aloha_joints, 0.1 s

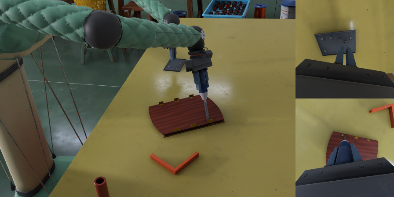R joints 82 11 -109 78 -113 83 -73, 859 45 921, 21 -33 -92, -56 -81 16, 36. L joints 35 68 -62 104 65 -72 -167, 630 491 823, 0 0 -100, -38 -92 0, 9. Torso joints 843. Camera 1040 -1171 1655, -28 80 -54, 96 28 -9
[0.608, 1.185, -1.078, 1.822, 1.128, -1.248, -2.911, 0.08, 1.434, 0.189, -1.905, 1.353, -1.965, 1.442, -1.280, 0.32, 0.843]

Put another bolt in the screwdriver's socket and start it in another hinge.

[0.603, 1.179, -1.081, 1.814, 1.122, -1.240, -2.912, 0.09, 1.433, 0.220, -1.871, 1.362, -1.926, 1.418, -1.316, 0.00, 0.843]
